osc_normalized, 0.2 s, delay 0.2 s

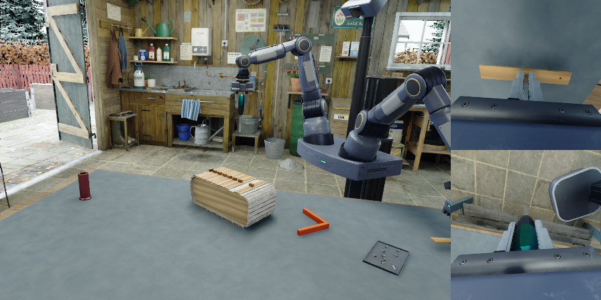R 454 -300 337, 1 0 -100, -96 28 -1, 31. L 97 652 43, 1 0 -100, -92 39 -1, 7. Base. Camera 1131 1214 567, -35 -89 -28, -93 36 3

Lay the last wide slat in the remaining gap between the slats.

[-0.001, -0.002, 0.000, 0.000, 0.000, 0.000, 1.00, 0.217, -0.161, 0.097, 0.019, -0.010, -0.203, 1.00, 0.000, 0.000, 0.000]
